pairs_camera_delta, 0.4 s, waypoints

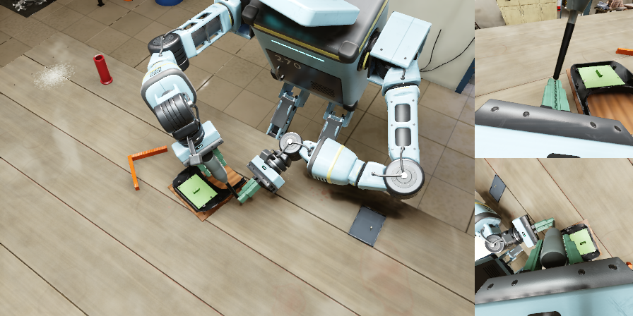R -60 21 1020, 37 58 73, -83 56 -2, 37. L 12 114 1146, -71 70 1, -51 -52 68, 2. Base. Camera 1062, -1 -60 -80

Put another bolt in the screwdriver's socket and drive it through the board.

R: position x=+3 y=+4 z=+5 rotation rx=+0.3 ry=+0.0 rz=-0.2 grip=-37 | L: position x=-2 y=-2 z=-3 rotation rx=-0.3 ry=-0.6 rz=+0.3 grip=+2 | base forward=+0 left=+0 turn_left=+0.0
